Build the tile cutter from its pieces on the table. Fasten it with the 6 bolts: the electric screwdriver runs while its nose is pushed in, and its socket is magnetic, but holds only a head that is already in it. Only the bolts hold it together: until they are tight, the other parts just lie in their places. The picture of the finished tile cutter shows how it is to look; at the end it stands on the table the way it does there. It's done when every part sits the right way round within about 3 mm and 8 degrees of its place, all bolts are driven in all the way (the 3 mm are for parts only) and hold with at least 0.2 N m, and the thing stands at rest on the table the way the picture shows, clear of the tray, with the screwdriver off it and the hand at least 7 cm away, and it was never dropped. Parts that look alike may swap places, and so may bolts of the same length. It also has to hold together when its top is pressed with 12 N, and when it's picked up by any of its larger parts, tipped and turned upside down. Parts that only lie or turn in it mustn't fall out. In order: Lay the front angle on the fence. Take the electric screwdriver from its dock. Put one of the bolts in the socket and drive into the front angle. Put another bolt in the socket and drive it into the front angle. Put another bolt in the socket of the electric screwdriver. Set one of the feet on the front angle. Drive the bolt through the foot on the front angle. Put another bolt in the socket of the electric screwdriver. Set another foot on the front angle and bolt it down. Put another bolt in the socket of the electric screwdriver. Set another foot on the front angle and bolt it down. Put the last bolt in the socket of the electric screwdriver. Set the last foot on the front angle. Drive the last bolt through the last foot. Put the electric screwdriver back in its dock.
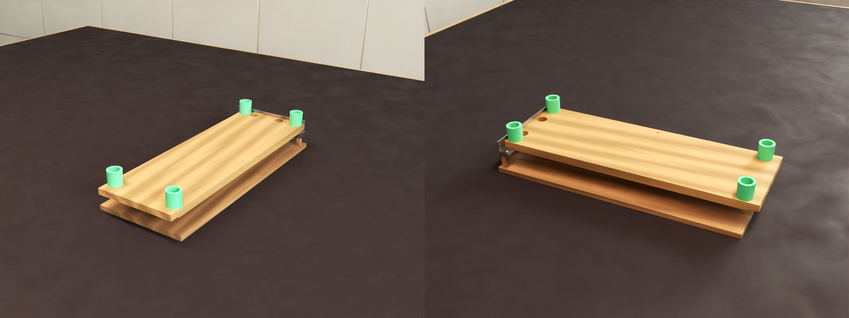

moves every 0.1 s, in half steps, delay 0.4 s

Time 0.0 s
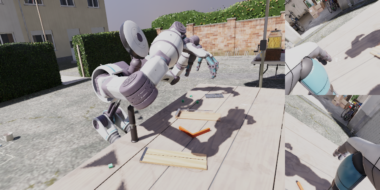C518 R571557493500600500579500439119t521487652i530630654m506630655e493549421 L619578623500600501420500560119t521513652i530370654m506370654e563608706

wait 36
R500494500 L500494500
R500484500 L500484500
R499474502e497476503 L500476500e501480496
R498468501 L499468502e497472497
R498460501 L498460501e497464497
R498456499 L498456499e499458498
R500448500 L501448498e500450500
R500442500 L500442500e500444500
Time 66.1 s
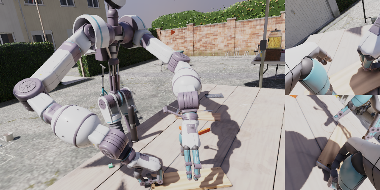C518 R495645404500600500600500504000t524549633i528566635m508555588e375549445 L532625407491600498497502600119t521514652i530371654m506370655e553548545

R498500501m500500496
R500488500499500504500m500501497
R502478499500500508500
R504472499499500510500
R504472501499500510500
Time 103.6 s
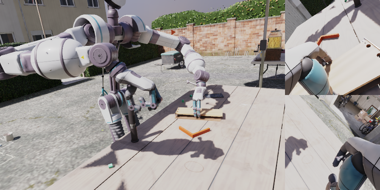C518 R497567413499600500598501479011t524536634i526581635m508555593e359511439 L583637557502600500536500593097t521500653i530383655m506382655e584529679

L498502499
L498502499500500500500t501486501
L497502495500502500500
L496500493500504500500
L498500493m500504500
L499502496500500500500
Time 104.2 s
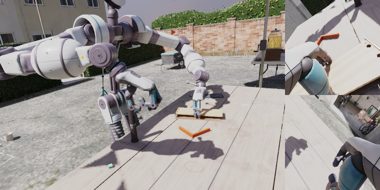C518 R497567413499600500598501479011t524536634i526581635m508555593e359511439 L583637557502600500535500594097t521501653i530383655m506382655e584530679

L499500502500496500500i500508501m500503500
L498500506
L501500504500496500500
L501500502500498500500t502485501i500509501
L501502498500502500500t503485501
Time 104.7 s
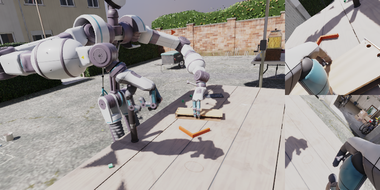C518 R497568413499600500598501479011t524536634i526581635m508555593e359511439 L583637557502600500537500593097t521502653i530384655m506383655e584530678

L502502494500506500500
L502500494
L501500498
L501500502500498500500
L502500507500494500500t500485501
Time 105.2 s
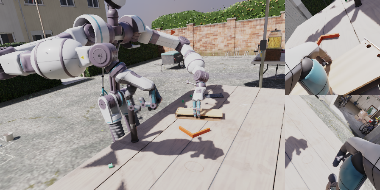C518 R497567413499600500598501479011t524536634i526581635m508555593e359511439 L583637557502600500535500594097t521501653i530384655m506382655e584530679

L504500507
L505502505
L504502501t501486501i499510501m500505500
L503500497501504498500t501487501
hold
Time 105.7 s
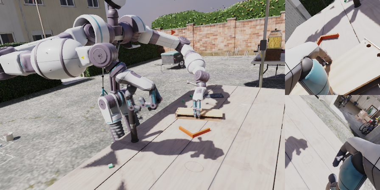C518 R497568413499600500598501479011t524536634i526581635m508555593e359511439 L583637557502600500536500593097t522501653i530383655m506382655e584530679

L501502498500502500500
L502502501
L503502503500496500500t499486501
L505500505
L505502505500496500500
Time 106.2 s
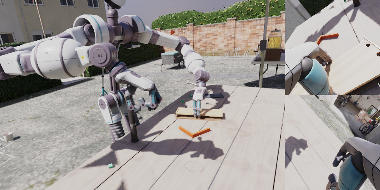C518 R497567413499600500598501479011t524536634i526581635m508555593e359511439 L583637557502600500537499593097t523500653i530383655m506382655e584530679

L503502503
L498502499500502500500i500510501
L497502497500504500500
L497502495
hold
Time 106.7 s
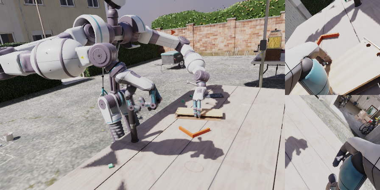C518 R497567413499600500598501479011t524536634i526581635m508555593e359511439 L584637558502600500535500594097t522500653i530383655m506381655e584530679

Lt499486501
L498500499i500509501
hold
hold
L500500500500500500500
